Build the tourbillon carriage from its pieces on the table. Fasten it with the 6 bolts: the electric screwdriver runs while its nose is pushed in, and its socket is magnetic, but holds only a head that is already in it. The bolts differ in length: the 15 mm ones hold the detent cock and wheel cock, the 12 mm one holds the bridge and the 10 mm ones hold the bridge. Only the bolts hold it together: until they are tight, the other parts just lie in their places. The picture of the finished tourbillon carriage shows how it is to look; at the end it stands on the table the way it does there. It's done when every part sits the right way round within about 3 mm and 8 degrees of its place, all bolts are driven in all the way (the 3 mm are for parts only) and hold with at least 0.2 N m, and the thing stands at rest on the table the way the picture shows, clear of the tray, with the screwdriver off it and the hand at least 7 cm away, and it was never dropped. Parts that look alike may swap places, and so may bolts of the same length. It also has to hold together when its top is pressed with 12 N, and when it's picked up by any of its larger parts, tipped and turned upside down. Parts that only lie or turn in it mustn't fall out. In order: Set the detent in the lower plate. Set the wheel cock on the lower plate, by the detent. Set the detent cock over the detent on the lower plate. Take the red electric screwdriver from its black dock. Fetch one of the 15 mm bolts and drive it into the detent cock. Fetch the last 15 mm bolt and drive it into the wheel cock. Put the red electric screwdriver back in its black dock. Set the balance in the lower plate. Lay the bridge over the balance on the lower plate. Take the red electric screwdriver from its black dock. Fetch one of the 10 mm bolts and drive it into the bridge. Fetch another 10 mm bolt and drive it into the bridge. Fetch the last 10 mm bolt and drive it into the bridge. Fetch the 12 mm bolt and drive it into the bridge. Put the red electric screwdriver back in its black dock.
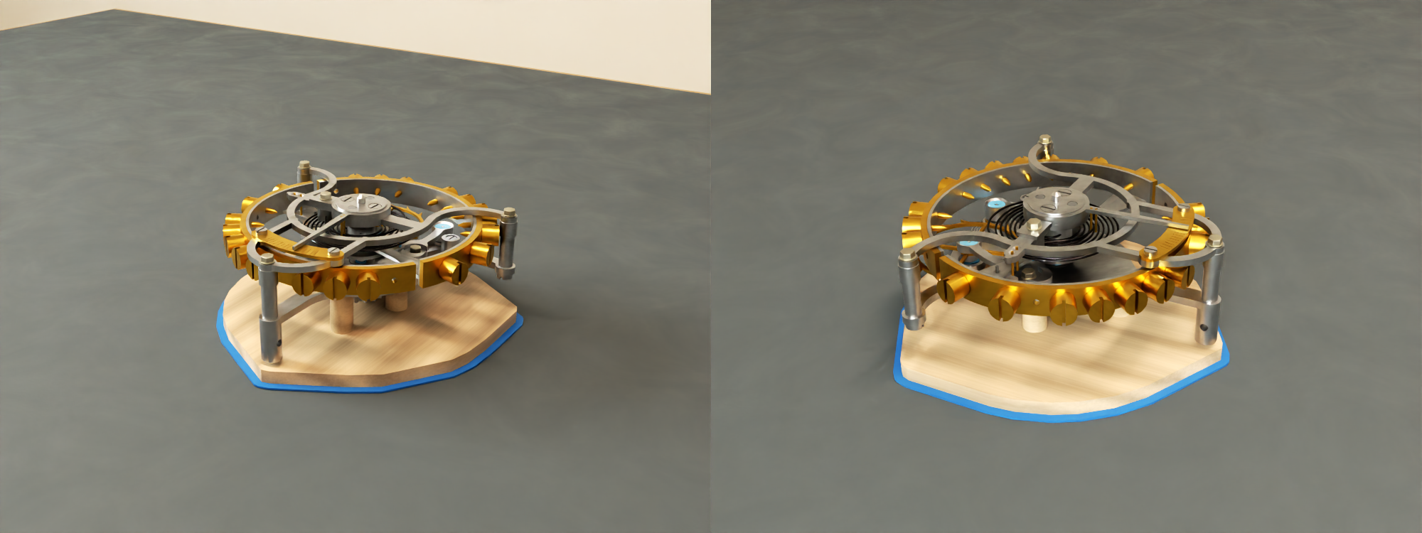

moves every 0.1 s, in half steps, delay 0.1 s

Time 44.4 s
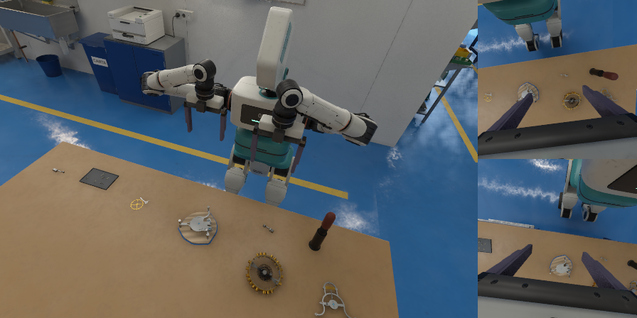C544 R478661452500600500595500469128e422628488 L540651403500600500595500469128e606617414

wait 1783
R500492500 L500492500
R500478500e500478500 L500478500e500478500
R500462500e499458502 L500462500e501458498
R500454500e497450501 L500452500e501450498
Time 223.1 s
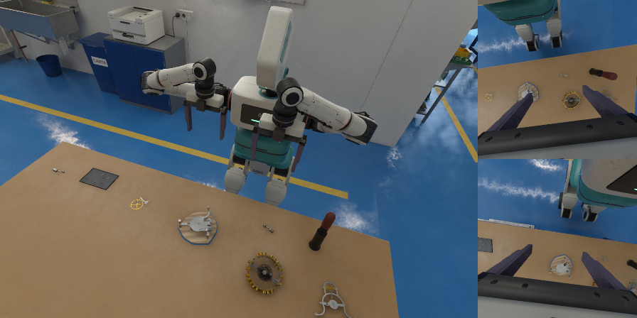C544 R478658452500600500595500469128e423626488 L540648403500600500595500469128e606615414

R500452500e498452499 L500452500e501450498
R500458500e498456499 L500458500e502456497
R500470500 L500472500e502470497
R500488500 L500488500
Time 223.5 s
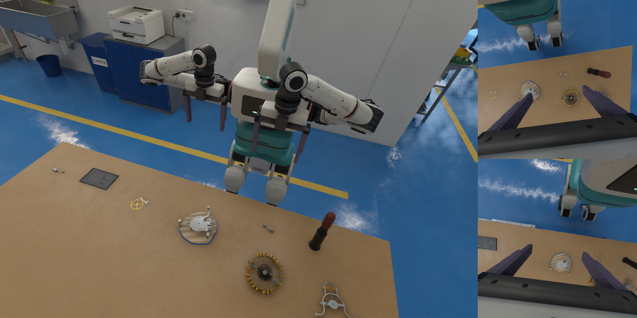C544 R478648452500600500595500469128e423615489 L540638403500600500595500469128e606605414

hold
hold
hold
hold
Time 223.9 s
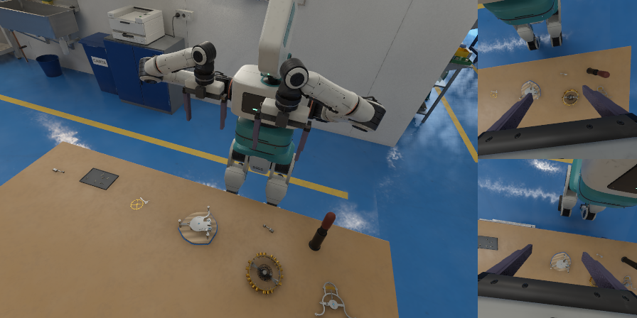C544 R478647452500600500595500469128e422614489 L540636403500600500595500469128e606603414

L500500500
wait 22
R498502499500500500494
R484518495500506500500e491504515
R469536490500514500473e483506532
R453552485500526500500e478506547
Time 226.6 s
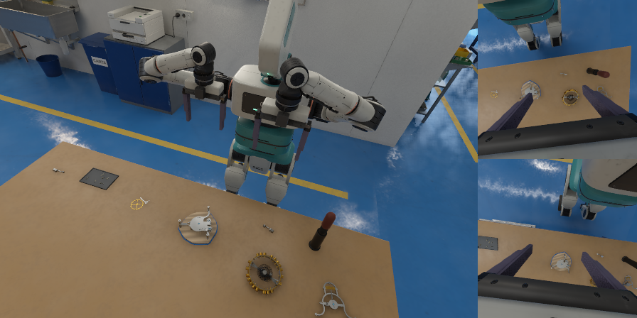C544 R477648452500600500594500467122e422614490 L540636403500600500595500469128e606603414

R440564479500540500474e477508556
R434570478500548500500
R434574478498552499470
R433574475497556501500e483534532
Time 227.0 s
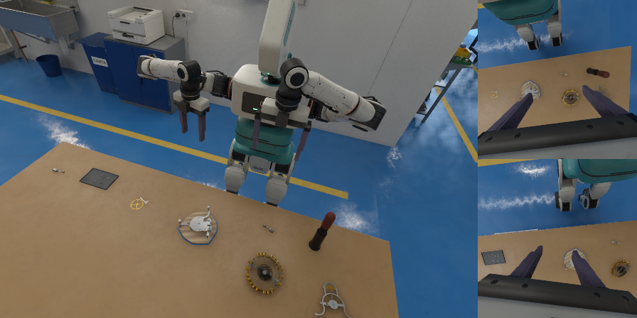C544 R463664447500600501579500438065e415620502 L540637403500600500595500469128e606603414

R433574475499556502471
R433574475499554502500
R433574475499554502482
R434572474499556502500
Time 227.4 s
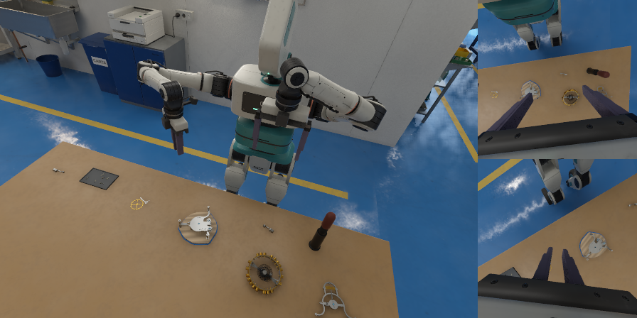C544 R448681442500600501546500411015e413627507 L540637403500600500595500469128e606603414

R434574474499556502500
R433574475499554502500
R432572477497554501500
R433572475497554501500e499516497
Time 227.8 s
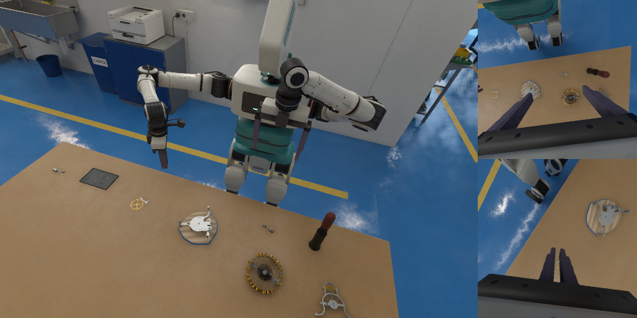C544 R435695437500600501510501400011e412631508 L540637403500600500595500469128e606603414

R433574475499554502500
R436574475499556502500
R437576476498554499500
R444576477497550501500
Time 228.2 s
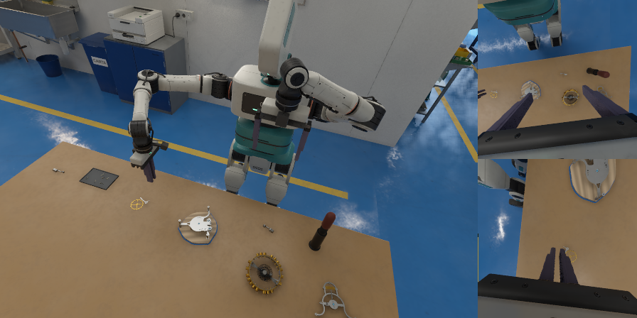C544 R420712432500600501468501405011e412636505 L540636403500600500595500469128e606603414

R452576480499546502500
R466570486499534502500
R480560490497522501500
R491544495497510501500
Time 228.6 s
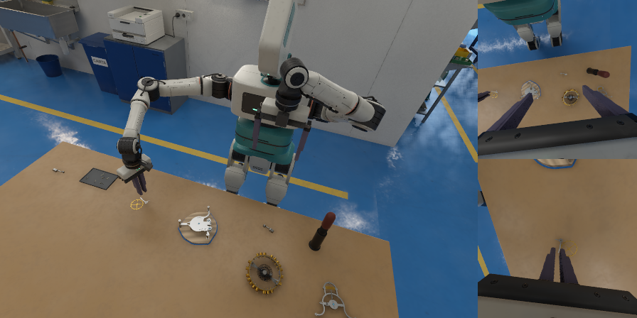C544 R409730428500600501437501423011e413643499 L540637403500600500595500469128e606603414

R499532497
R502520497
R501512498
Re500494496
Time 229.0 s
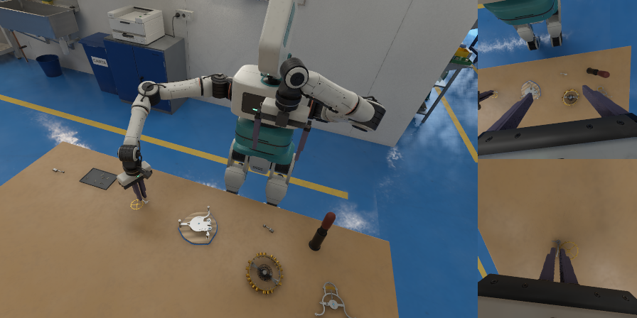C544 R408737427500600500435500424011e414645498 L540637403500600500595500469128e606603414

hold
hold
hold
hold
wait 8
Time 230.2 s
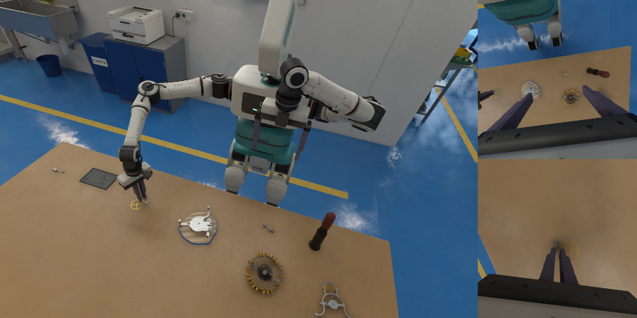C544 R408737427500600500435500424011e414644497 L540637403500600500595500469128e606603414

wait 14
R500502500
R497506501
R497510501
R499510502
R500510500
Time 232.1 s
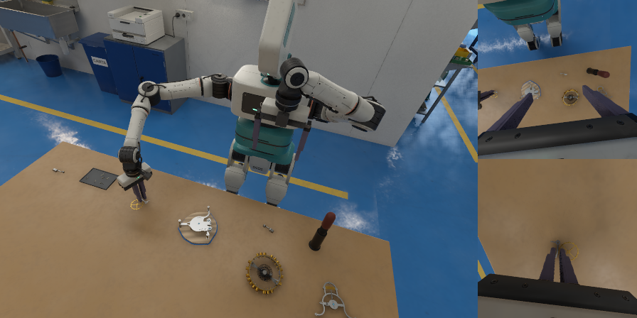C544 R408739427500600500435500424011e414644497 L540637403500600500595500469128e606603414

R500508500
R500506500
R500504500
R500504500
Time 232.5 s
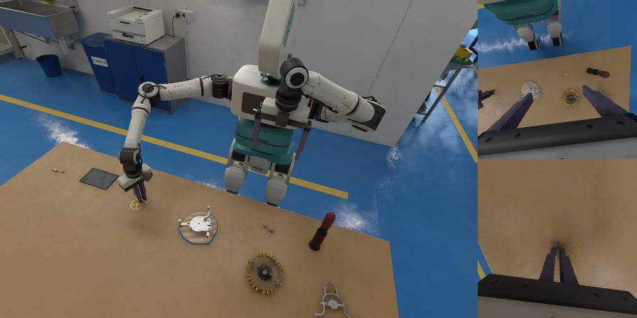C544 R408740427500600500435500424011e414645497 L540637403500600500595500469128e606603414

R500502500500500500497
hold
hold
R502502501500500500497
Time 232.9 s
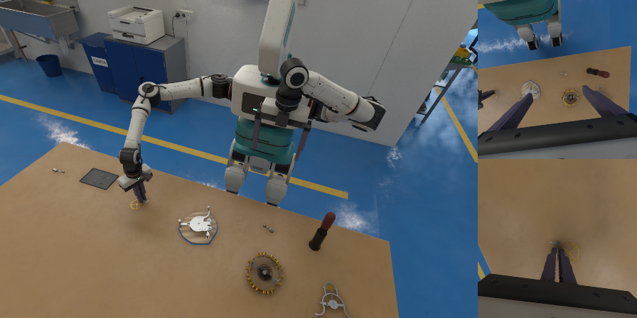C544 R408740427500600500435500424006e414645497 L540637403500600500595500469128e606603414

hold
hold
hold
R500504500501500498497
hold
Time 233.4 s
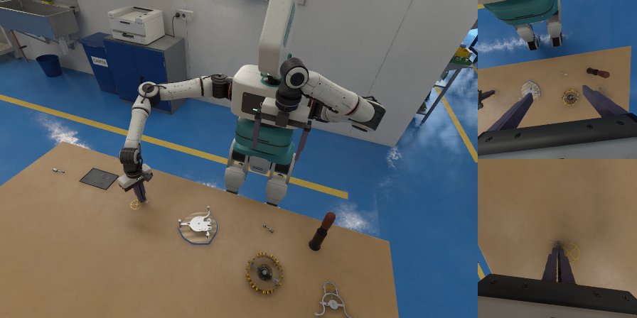C544 R408740427500600500435500424004e414645497 L540637403500600500595500469128e606603414

hold
R500504500500500500505
hold
hold
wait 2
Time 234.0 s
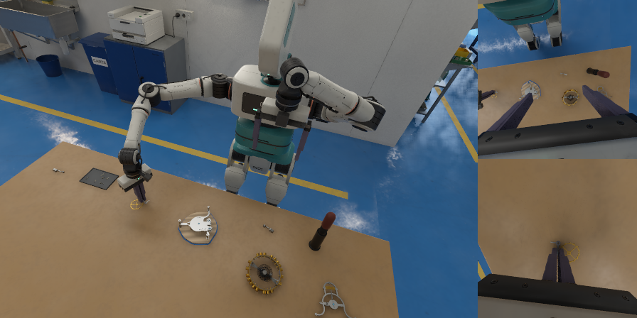C544 R408740427500600500435500424004e414645497 L540636403500600500595500469128e606603414

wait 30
R500502500
R500488500
R502466501
R506438501
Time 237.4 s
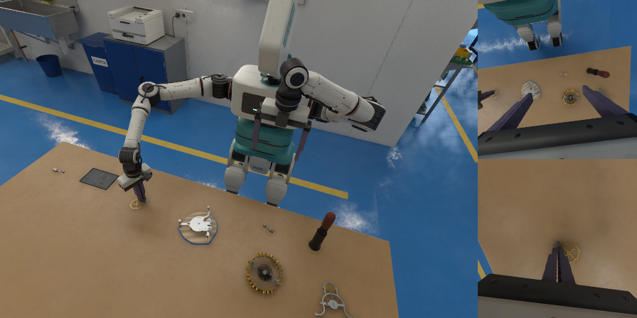C544 R408737427500600500435500424004e414644498 L540637403500600500595500469128e606603414

R512420503
R525412506
R536412510
R546416509
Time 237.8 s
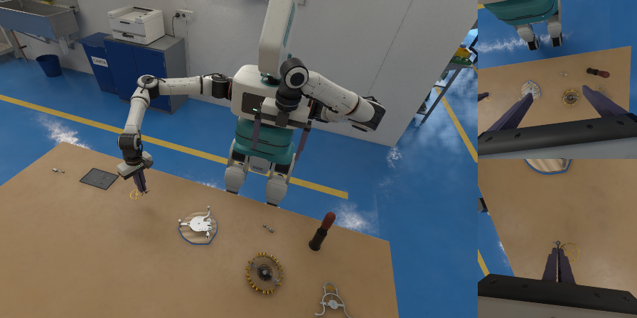C544 R412721428500600499435500424004e413639502 L540637403500600500595500469128e606603414

R553418509
R558420512e500470507
R560420513
R560422513
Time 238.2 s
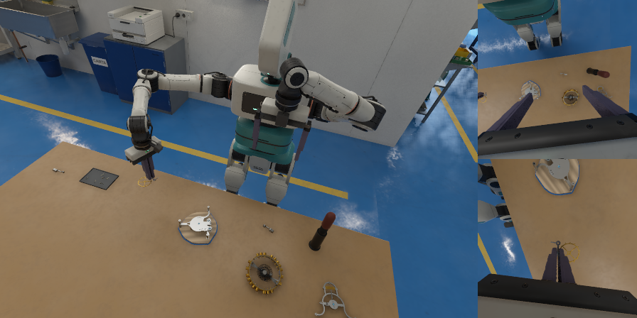C544 R425700431500600499435499424004e412632505 L540636403500600500595500469128e606602414

R560424513
R560424513
R557428514
R551436513e509468489
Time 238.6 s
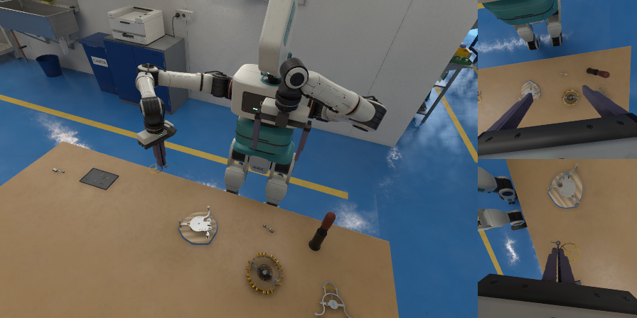C544 R437685434500600500435500424004e413628505 L540637403500600500595500469128e606603414

R546444509
R538454507
R528464503
R517478503
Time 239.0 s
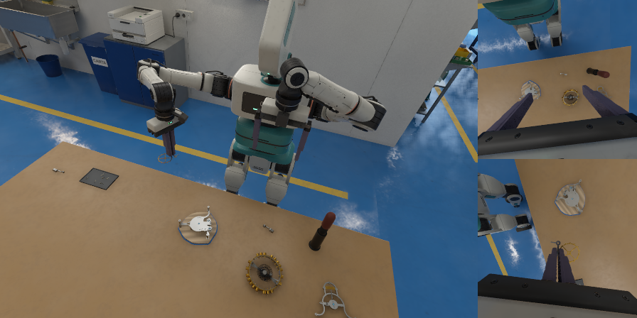C544 R447672436500600500435500424004e415621502 L540636403500600500595500469128e606603414

hold
hold
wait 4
B500500501
R503500495 L503500499 B500500506
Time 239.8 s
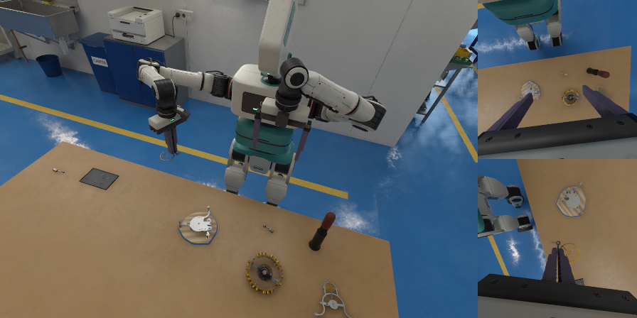C544 R448672436500600500435500424004e415621502 L540637403500600500595500469128e606603414

R508500491500498500500 L510500499500498500500 B500500512
R514500485500496500500 L518500497500496500500 B500500519
R516498482499494502500 L522500499500494500500 B500500525
R517498480499494502500 L522500499500494500500 B500500531
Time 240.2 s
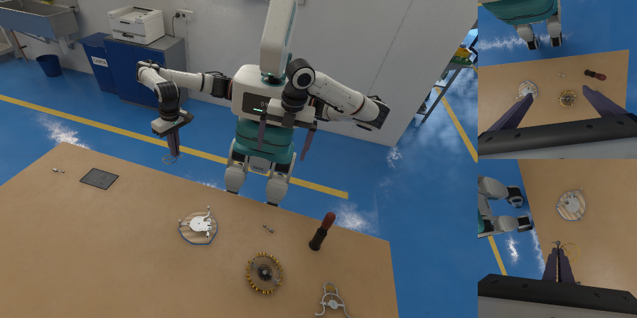C544 R453672429500600500440500420004e417620491 L547637402500600500597500475128e614603417

R516500482500494500500 L522500499500494500500 B500500537
R517500484 L521500501500494500500 B500500543
R517500484500496500500 L520500503500496500500e521496508 B500500548
R518500485500494500500 L520500503500496500500 B500500553
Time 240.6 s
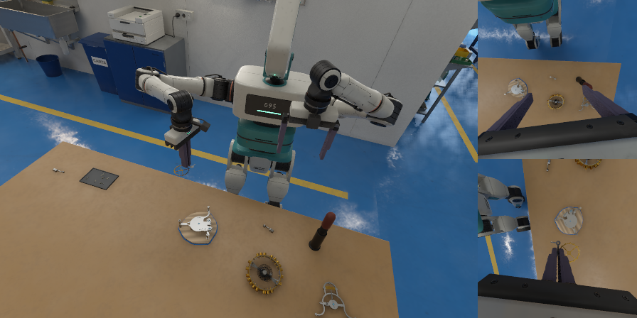C544 R468671415500600500453500412004e424619470 L565637403500600500600500491128e631603428

R517500487500494500500 L518500504500494500500 B500500558
R516500489 L518500504 B500500563
R515500491497496501500 L516498505500496500500 B500500567
R514500492498496499500 L513498506 B500500570
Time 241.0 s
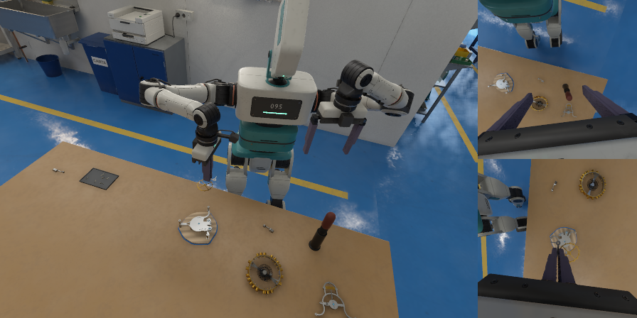C544 R492671399500600501474500403004e438618444 L589637410500600500599500513128e648604447

R513500494500496500500 L513500506500496500500 B500500573
R515500495 L511500505e508496510 B500500576
R514500497500498500500 L509500505502498501500 B500500578
R511500497498498499500 L507500507500498500500 B500500580
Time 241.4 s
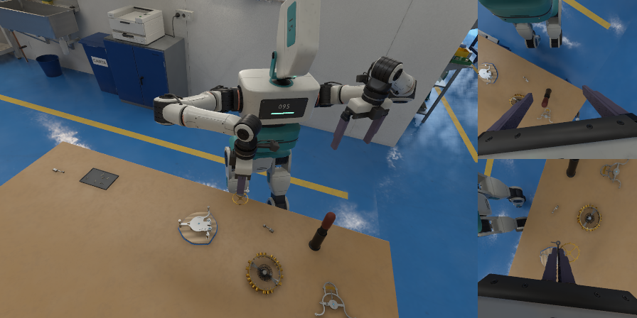C544 R522672388500600500499500400004e460618418 L614636423500600500593500538128e663603474

R508500498498498499500 L506500506500498500500 B500500582
R507500500500498500500 L504500505500498500500 B500500583
R504500500500498500500 L505500503 B500500583
R502500501 B500500583
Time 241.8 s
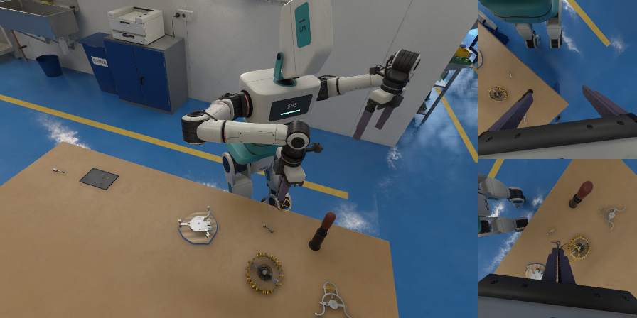C544 R557672385500600500526500403004e488618398 L635637443500600500579501561128e670604505

B500500582
L498500499 B500500581
R496500500 L497500498 B500500579
R494500499 L498500496 B500500577
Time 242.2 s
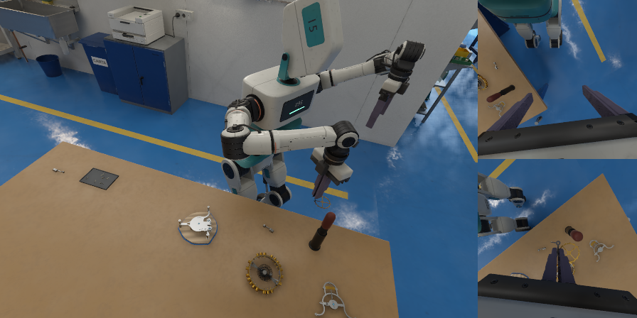C544 R589672391500600500550500413004e518618386 L650637467500600500561501579128e668604535

R492498498500502500500 L496500495 B500500575
R493498496 L497500493500502500500 B500500572
R491500495500502500500 L498500492500504500500 B500500568
R488500493500504500500 L497500489 B500500564
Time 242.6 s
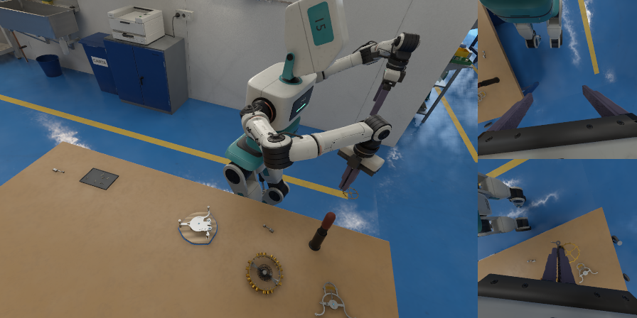C544 R614671403499600500568500426004e546618382 L657637490500600499542501591128e659604560

R486500492 L497500486502504501500 B500500560
R486500492500504500500 L497500486 B500500555
R485500491500504500500 L498500485501504498500 B500500550
R484500488500504500500 L499498483501504498500 B500500545
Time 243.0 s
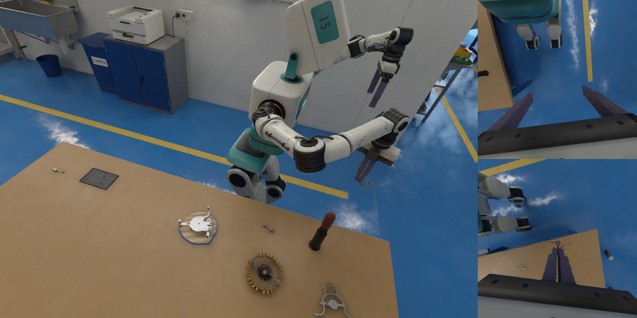C544 R630671414499600500578500437004e565619382 L659637507499600500528500596128e650603575

R485500486501504498500 L499498483500504500500 B500500540
R485500486500506500500 L500500481500504500500 B500500534
R483500485500506500500 L500500481500506500500 B500500528
R482500484500504500500e477498491 L501500479500506500500 B500500522
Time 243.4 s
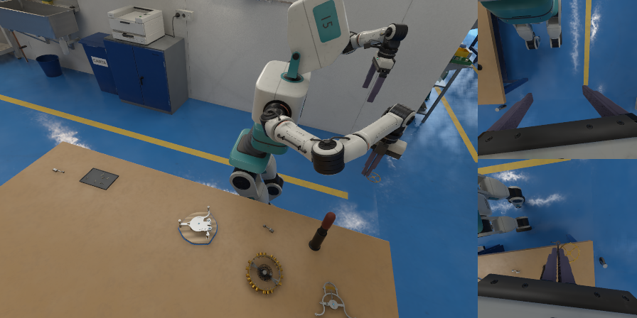C544 R638671421500600500583500444004e576620382 L660636516500600500520500598128e643603582

R483500482500506500500 L501500479500506500500 B500500515
R483500482500506500500 L499500478500506500500 B500500509
R483500482500506500500 L500502477500506500500 B498500503
R483500485500504500500 L501500479 B491500500
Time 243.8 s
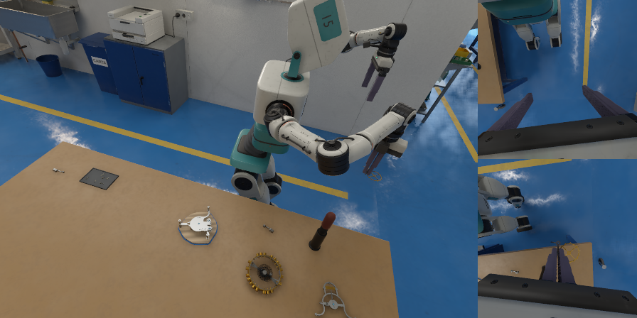C544 R637671421500600500583500444004e575620381 L659637516499600500520500598128e641602580

R486500489500504500500 L499498486498502499500e504506486 B478500499
R489498495 L495498492498502499500 B464500500
R491496499 B453500500
B446500500
